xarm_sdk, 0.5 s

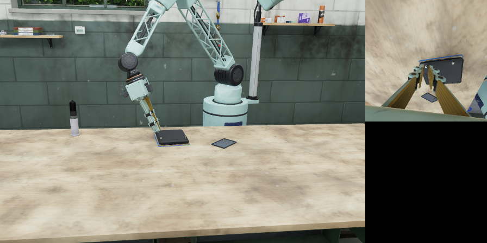R 399 -567 89, 23 34 -91, -89 45 -5, 16. Base. Camera 1873 -915 580, -91 30 -29, 31 95 2
arm.set_servo_cartesian([399.1, -567.4, 89.0, -176.8, 23.8, -115.7])
arm.set_gripper_position(79)
base.move(0.0, 0.0, 0.0)

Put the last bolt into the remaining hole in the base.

arm.set_servo_cartesian([404.4, -553.8, 96.5, -180.8, 25.2, -124.3])
arm.set_gripper_position(287)
